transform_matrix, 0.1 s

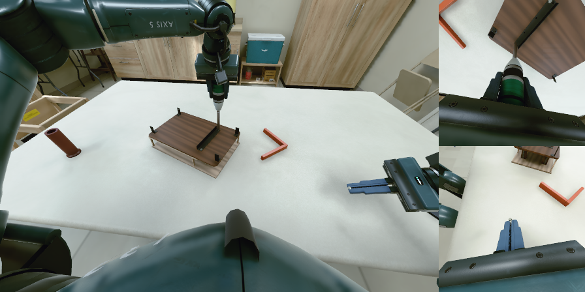R 340 -325 83, 14 78 -61, 96 4 28, 2. L 569 59 217, 35 0 -94, 0 100 0, 37. Base. Head 6 45. Camera 109 8 436, 70 7 -71, 10 -99 0
right matrix: -0.243 0.960 0.141 0.340 0.622 0.042 0.782 -0.325 0.745 0.278 -0.607 0.083; gripper: 0.002
left matrix: -0.937 -0.002 0.349 0.569 -0.001 1.000 0.003 0.059 -0.349 0.002 -0.937 0.217; gripper: 0.037
base: 0.000 0.000 0.000
head: 0.104 0.784

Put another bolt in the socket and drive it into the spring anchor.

right matrix: -0.199 0.968 0.153 0.341 0.536 -0.023 0.844 -0.278 0.821 0.250 -0.514 0.089; gripper: 0.001
left matrix: -0.940 0.000 0.342 0.570 -0.001 1.000 -0.003 0.059 -0.342 -0.003 -0.940 0.208; gripper: 0.000
head: 0.107 0.787
